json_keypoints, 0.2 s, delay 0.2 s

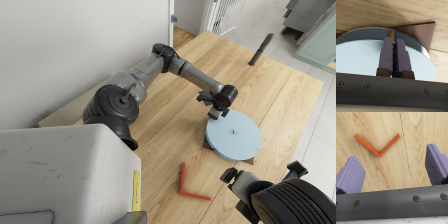R 363 38 274, 13 11 -98, 64 -77 0, 94. L 434 371 64, 0 0 -100, 69 72 0, 4. Base. Camera 166 66 673, 4 49 -87, 100 -8 0
{"right": {"points": [346.5, 24.5, 391.8, 326.1, 81.8, 273.6, 399.4, -5.5, 273.6]}, "left": {"points": [434.3, 370.9, 184.2, 442.4, 379.4, 64.2, 425.5, 361.6, 64.3]}, "base": [0.0, 0.0, 0.000]}

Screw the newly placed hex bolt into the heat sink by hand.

{"right": {"points": [346.0, 24.4, 392.0, 325.5, 81.7, 273.9, 398.8, -5.6, 273.8]}, "left": {"points": [434.9, 370.1, 183.2, 443.9, 369.6, 63.1, 423.9, 371.2, 63.3]}}
